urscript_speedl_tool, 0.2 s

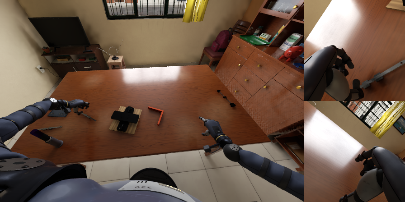R 321 602 296, -5 87 49, -10 -50 86, 62, tips 15 -5 124, 15 99 125, 7 44 74, -10 40 66, -22 39 59. L -515 645 440, 0 100 0, -46 0 -89, 14, tips 17 -26 107, 17 -67 108, 6 -43 73, -10 -40 66, -21 -39 59. Base. Head 9 50. Camera 700, 0 77 64, 100 0 0

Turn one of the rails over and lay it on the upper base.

speedl(in_tool([0.000, 0.000, 0.000, 0.00, 0.00, 0.00]), a=5) # right
rq_move(90) # right
set_thumb([0.000, 0.000, 0.000]) # right
set_index([0.000, 0.000, 0.000]) # right
set_middle([0.000, 0.000, 0.000]) # right
set_ring([0.000, 0.000, 0.000]) # right
set_little([0.000, 0.000, 0.000]) # right
speedl(in_tool([-0.008, 0.009, 0.010, 0.00, 0.01, 0.02]), a=5) # left
rq_move(214) # left
set_thumb([0.000, 0.000, 0.000]) # left
set_index([0.000, 0.000, 0.000]) # left
set_middle([0.000, 0.000, 0.000]) # left
set_ring([0.000, 0.000, 0.000]) # left
set_little([0.000, 0.000, 0.000]) # left
set_base([0.000, 0.000, 0.00])
set_head([0.00, 0.00])
